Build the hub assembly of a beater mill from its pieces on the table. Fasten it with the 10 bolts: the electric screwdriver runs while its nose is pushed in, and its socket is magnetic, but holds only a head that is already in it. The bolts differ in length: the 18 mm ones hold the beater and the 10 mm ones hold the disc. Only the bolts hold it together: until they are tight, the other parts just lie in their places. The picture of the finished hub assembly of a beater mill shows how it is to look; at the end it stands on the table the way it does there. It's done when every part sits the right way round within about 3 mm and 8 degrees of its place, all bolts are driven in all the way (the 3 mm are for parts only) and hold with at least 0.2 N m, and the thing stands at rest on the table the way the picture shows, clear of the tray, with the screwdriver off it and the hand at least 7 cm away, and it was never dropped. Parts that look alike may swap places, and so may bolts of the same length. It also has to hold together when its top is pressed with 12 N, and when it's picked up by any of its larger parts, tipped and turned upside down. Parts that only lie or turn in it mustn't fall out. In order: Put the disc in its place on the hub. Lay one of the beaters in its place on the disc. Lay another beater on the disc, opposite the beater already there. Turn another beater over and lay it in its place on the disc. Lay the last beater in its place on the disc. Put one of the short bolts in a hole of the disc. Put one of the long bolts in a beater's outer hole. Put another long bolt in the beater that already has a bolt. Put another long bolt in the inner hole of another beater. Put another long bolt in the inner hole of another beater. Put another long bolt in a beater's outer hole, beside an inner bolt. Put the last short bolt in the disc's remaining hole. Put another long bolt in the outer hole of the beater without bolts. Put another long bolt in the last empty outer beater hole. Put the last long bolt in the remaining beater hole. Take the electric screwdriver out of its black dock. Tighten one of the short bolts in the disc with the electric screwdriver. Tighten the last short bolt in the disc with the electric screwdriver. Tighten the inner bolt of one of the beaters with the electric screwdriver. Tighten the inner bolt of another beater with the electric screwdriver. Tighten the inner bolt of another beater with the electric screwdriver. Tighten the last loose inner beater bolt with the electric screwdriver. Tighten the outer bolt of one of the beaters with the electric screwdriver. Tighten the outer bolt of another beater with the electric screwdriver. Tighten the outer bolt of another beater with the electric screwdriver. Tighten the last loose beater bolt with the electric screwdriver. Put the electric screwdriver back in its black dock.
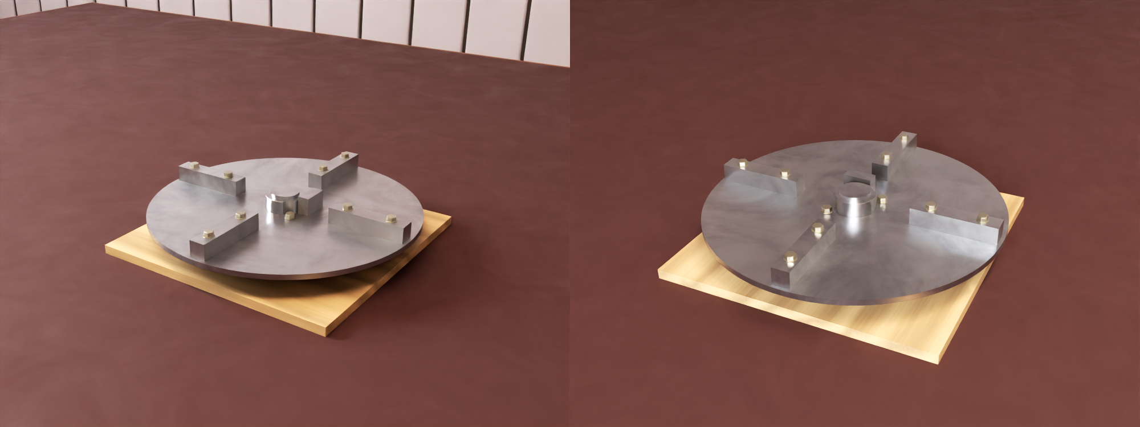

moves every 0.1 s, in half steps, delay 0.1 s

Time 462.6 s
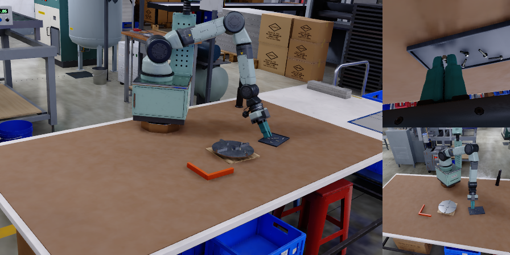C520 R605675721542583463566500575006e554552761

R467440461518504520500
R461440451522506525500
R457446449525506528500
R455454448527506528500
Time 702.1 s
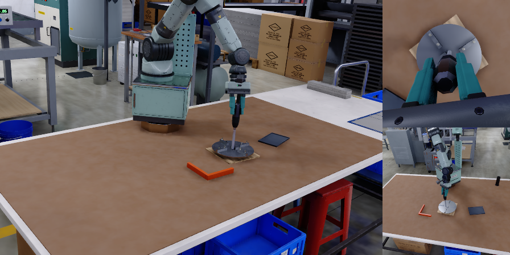C520 R559635673504596472401500485029e504516701

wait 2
R500500500
R500502500
R500506500
R500508500
R500508500
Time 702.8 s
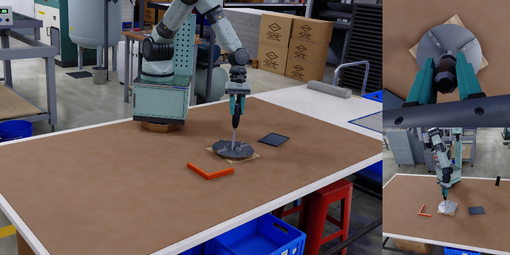C520 R559635673504596472401500485029e505516701

hold
R500506500
hold
hold
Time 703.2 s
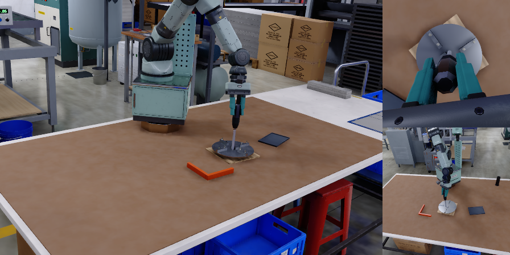C520 R559635673504596472401500485029e505516701

R500506500
R500508500
hold
hold
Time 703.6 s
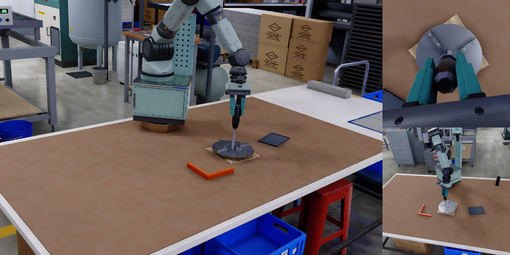C520 R559636673504596472401500485029e505517701

hold
hold
hold
hold
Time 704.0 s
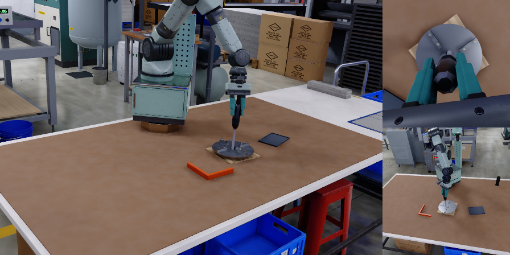C520 R559636673504596472401499485029e505517701

R498508500
hold
R500506500
hold
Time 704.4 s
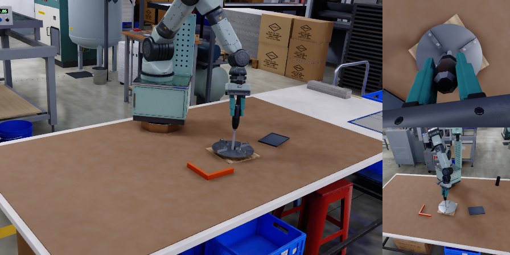C520 R559636673504596472401500485029e505517700

hold
hold
R500508500
hold
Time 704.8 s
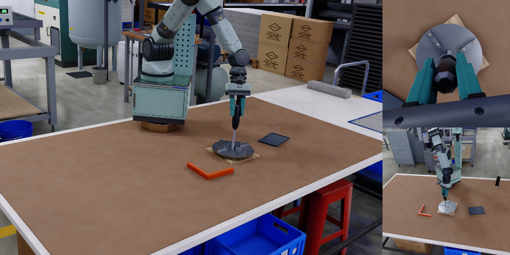C520 R559636673504596472401500485029e505517700

hold
hold
hold
hold
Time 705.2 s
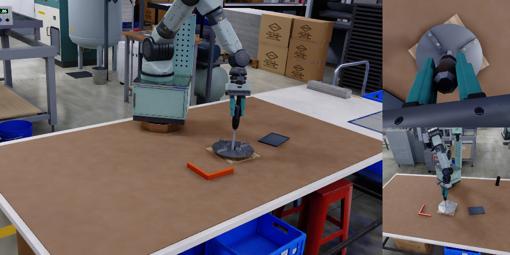C520 R559636673504596472401499485029e506517700

hold
hold
R498508500
hold
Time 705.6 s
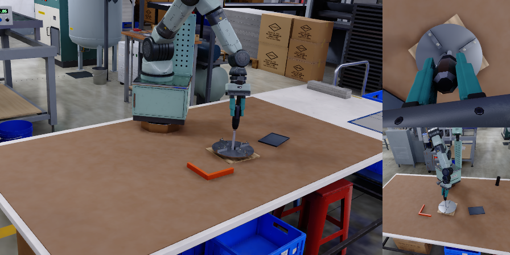C520 R559636673504596472401500484029e506517700

R500506500
hold
hold
hold
hold
R500508500
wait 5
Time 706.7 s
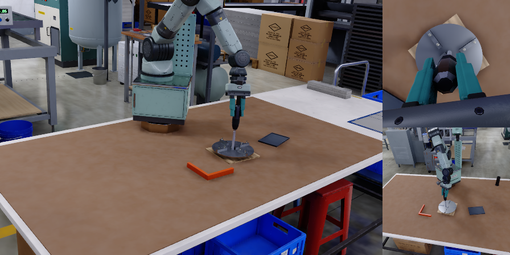C520 R559637673504596472401499485029e506517700

hold
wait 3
R500502500
R500494500
R500486500
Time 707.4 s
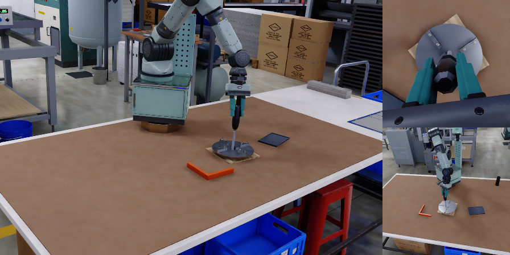C520 R559636673504596472401499485029e506517700

R498478500
R500472500
R500480500
R507486497
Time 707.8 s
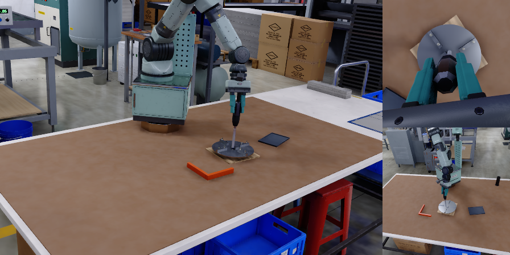C520 R559632673504596472401500485029e503515702

R515488495
R522488492
R525488489
R524492491
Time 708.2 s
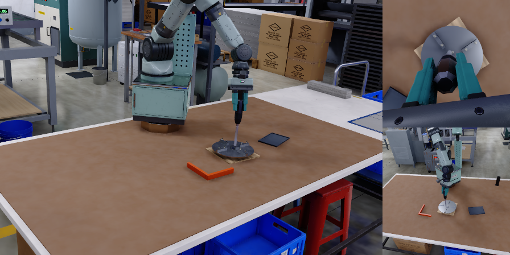C520 R561630672504596472401500485029e503515701

R520496492
R513500495
hold
hold
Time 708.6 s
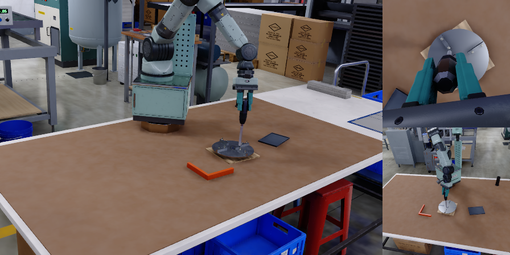C520 R566629670504596472401500485029e505517700

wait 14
R500498498
R501500494
R500502492
R500502490
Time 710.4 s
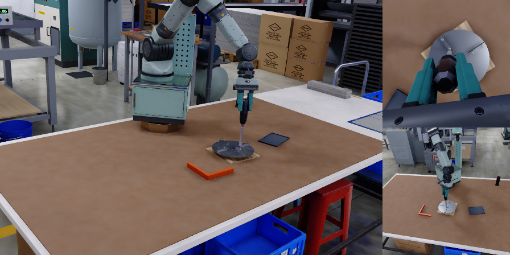C520 R566629669504596472401500485029e505517699

R500502490
R500502492
R501502496
hold
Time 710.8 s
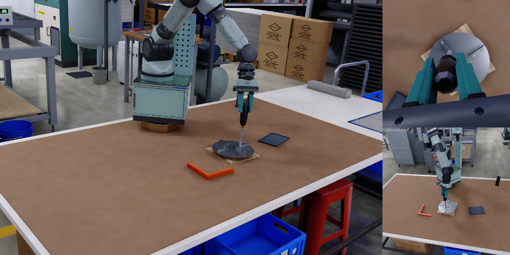C520 R566630667504596472401500485029e505518698

R500500500
R500502500
hold
R500502500
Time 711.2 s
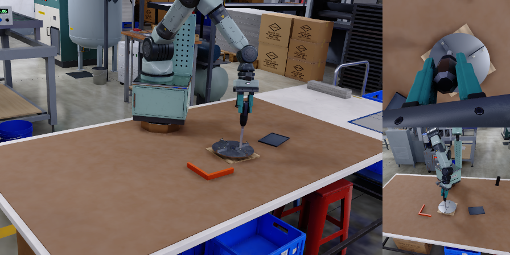C520 R566631667504596472401500485029e505519698

hold
hold
R500502500
hold
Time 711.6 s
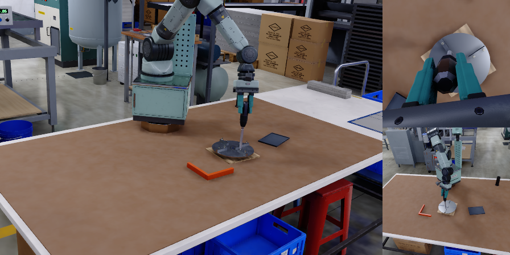C520 R566631667504596472401500485029e506519698

hold
hold
hold
hold
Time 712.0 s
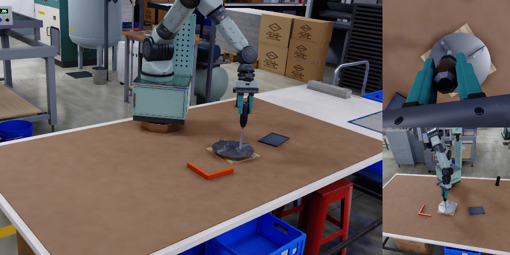C520 R566631667504596472401500485029e506519698

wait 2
R500502500
R502506500
R502510500
hold
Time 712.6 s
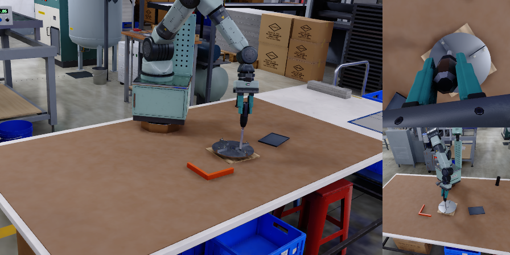C520 R566632667504596472401500485029e506519698

hold
hold
R498506500
R498508500
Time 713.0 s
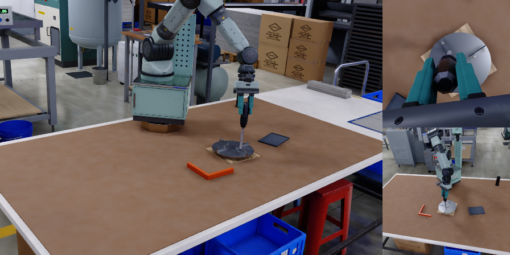C520 R566632667504596472401500485029e506519697

hold
hold
hold
R500508500
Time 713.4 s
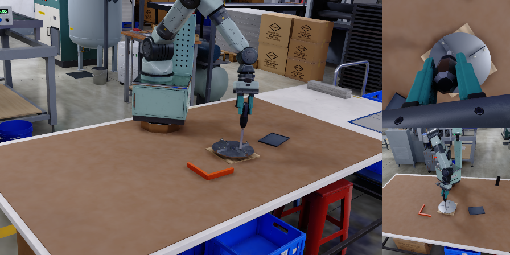C520 R566632667504596472401500485029e506519697

hold
hold
hold
hold
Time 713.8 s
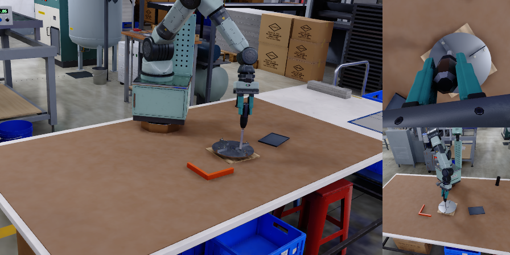C520 R566632667504596472401500485029e506520697

R500508500
hold
hold
hold
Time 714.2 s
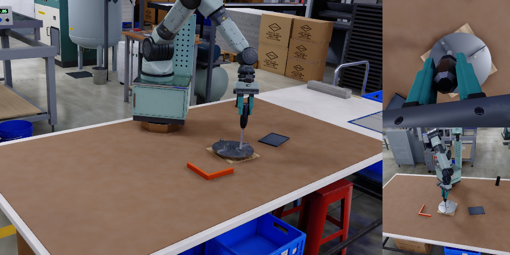C520 R566633667504596472401500485029e507520697

R498508500
hold
hold
hold
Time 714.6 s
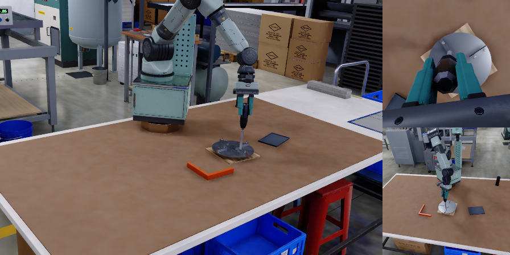C520 R566633667504596472401500485029e507520697

R500508500
hold
hold
hold
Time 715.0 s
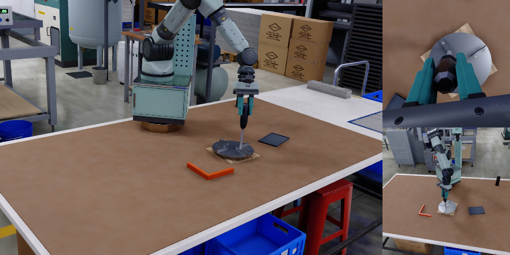C520 R566633667504596472401500485029e507520697

hold
R500508500
hold
hold
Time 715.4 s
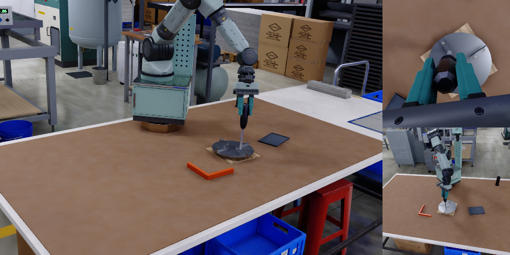C520 R566633667504596472401500485029e507520697

hold
R498508500
hold
hold
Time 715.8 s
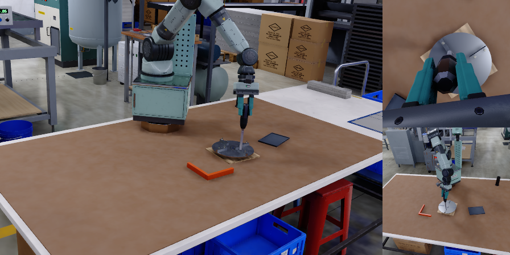C520 R566633667504596472401500485029e507520697

hold
hold
R500508500
hold
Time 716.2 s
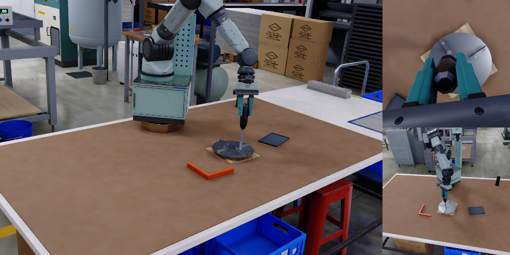C520 R566633667504596472401500485029e507520697

hold
hold
hold
R498508500
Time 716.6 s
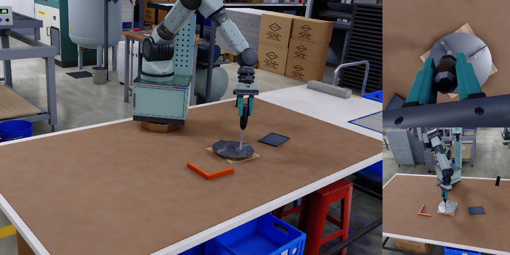C520 R566634667504596472401500485029e507520697

hold
hold
hold
R500508500
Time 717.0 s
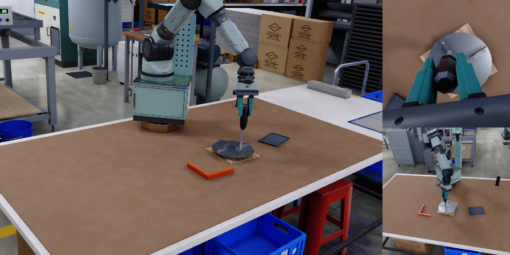C520 R566634667504596472401500484029e507520697

hold
hold
hold
hold
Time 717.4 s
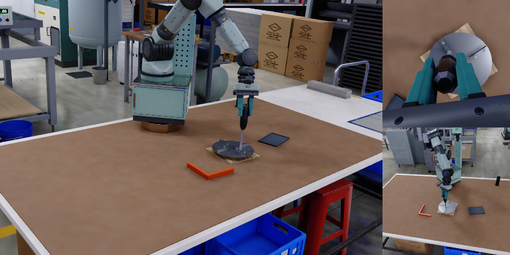C520 R566634667504596472401500485029e507520697

hold
hold
hold
hold
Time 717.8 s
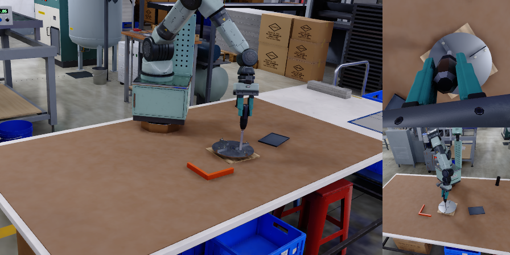C520 R566634667504596472401500485029e507520697

hold
hold
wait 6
Re507502504
hold
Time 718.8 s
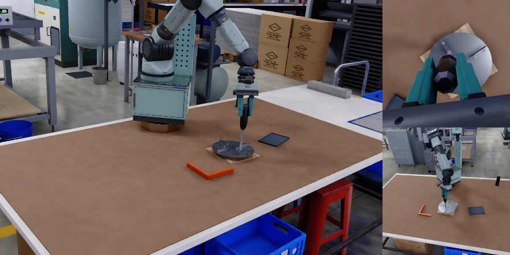C520 R566634667504596472401500485029e507520697

hold
hold
hold
hold
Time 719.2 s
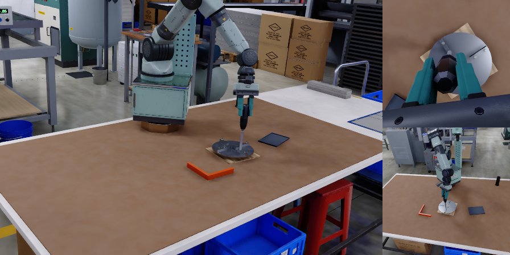C520 R566634667504596472401500485029e508520698

hold
hold
hold
hold
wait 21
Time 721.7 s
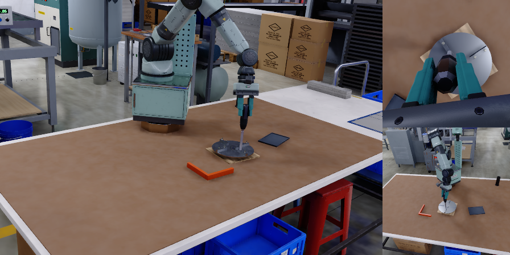C520 R566634667504596472401499485029e508520698

hold
hold
hold
hold
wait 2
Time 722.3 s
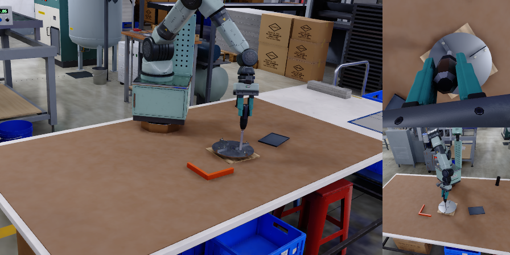C520 R566634667504596472401500485029e508520698

hold
hold
hold
hold
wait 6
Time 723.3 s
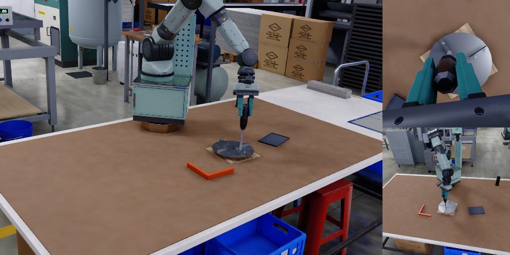C520 R566634667504596472401500485029e508520698

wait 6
R498504500
R498496500
R500486500
R500478500
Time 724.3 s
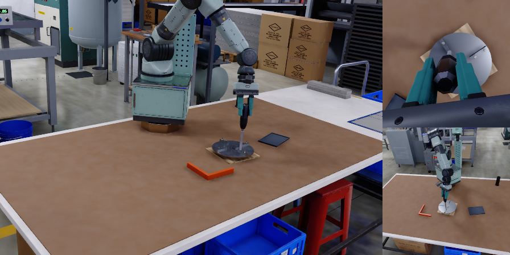C520 R566633667504596472401500485029e507520698

R496474501
R489484504
R476494509
R456496516
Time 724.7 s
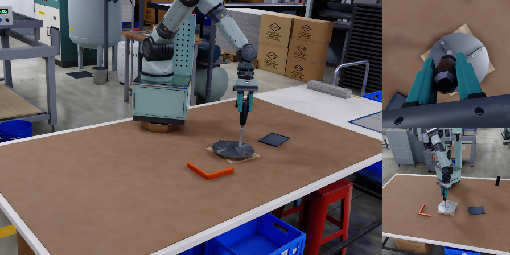C520 R565629667504596472401500485029e505517699

R443494519
R437498520
R447500518
R465502513
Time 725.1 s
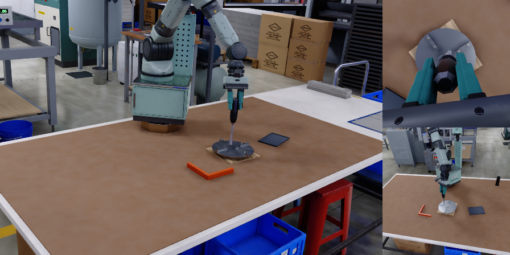C520 R554629671504596472401500485029e499512704

R482500507
R493500503
hold
hold
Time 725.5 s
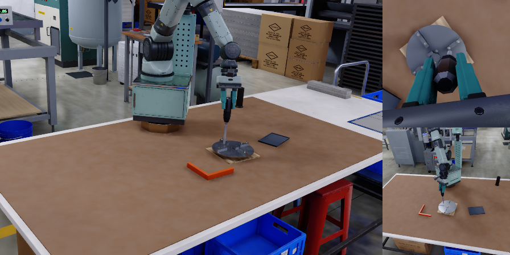C520 R549629673504596472401500485029e497510705

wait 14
R500500498
R501500494
R502500490
R502502488
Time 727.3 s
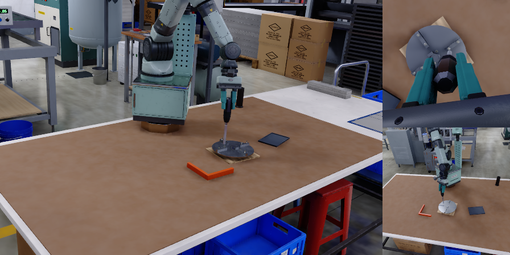C520 R549630672504596472401500485029e497510705

R500502492
R499502494
R501502496
hold
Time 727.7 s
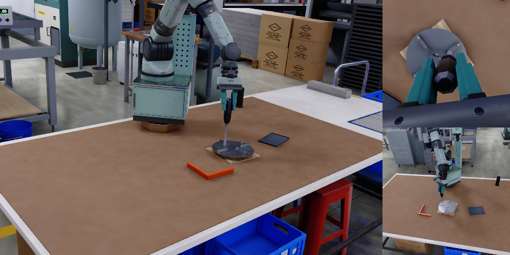C520 R549630670504596472401500485029e497511704

R500502500
hold
R500502502
hold
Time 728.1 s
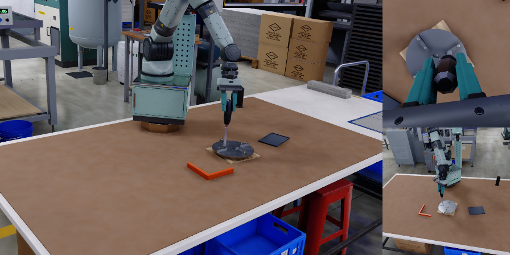C520 R549631670504596472401500485029e498511703

R500502500
hold
R500504500
hold
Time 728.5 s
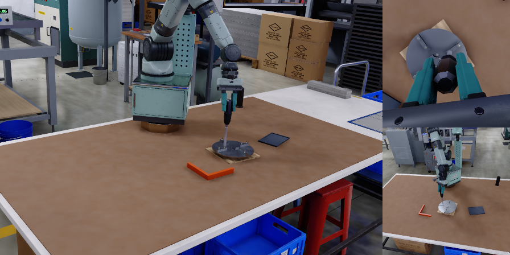C520 R549631670504596472401500485029e498512703

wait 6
R500504500
R500506500
hold
R500506498
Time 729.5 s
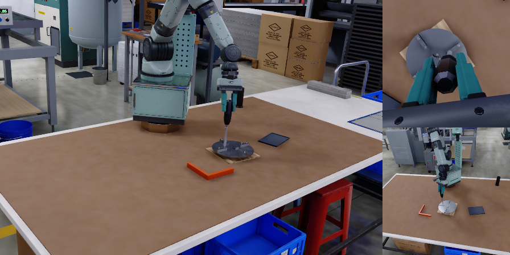C520 R550631670504596472401500485029e498512703

hold
R500506500
hold
R500504500
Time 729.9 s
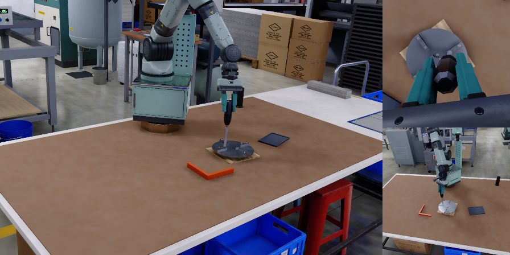C520 R550632670504596472401500485029e498512703

R500506500
hold
R498506500
hold
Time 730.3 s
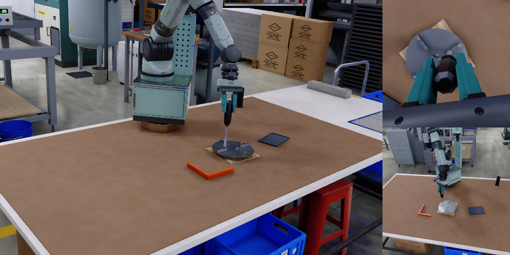C520 R550632670504596472401500485029e499512703

hold
R500506500
R500508500
hold
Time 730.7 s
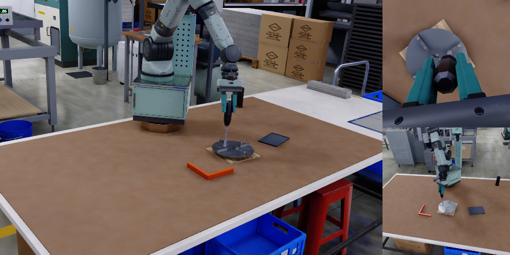C520 R550632670504596472401500485029e499512703

hold
hold
hold
R498508498
